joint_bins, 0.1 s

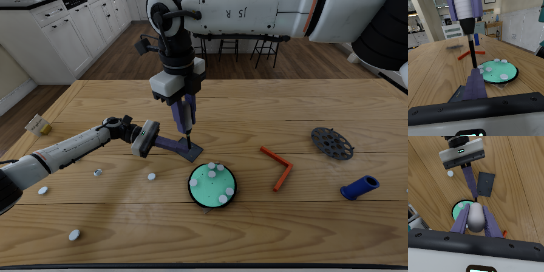R joints 109 0 -102 74 -69 85 15, 463 50 216, 0 -1 -100, 82 -57 1, 33. L joints 50 39 -69 67 -35 71 -103, 466 64 84, -18 -96 -24, -98 18 0, 0. Torso joints 334. Base. Head 0 50. Camera 147 0 539, 64 0 -77, 0 -100 0

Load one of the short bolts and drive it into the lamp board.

129 129 129 129 128 129 128 0 128 128 128 128 128 128 128 1 128 128 128 128 128 128
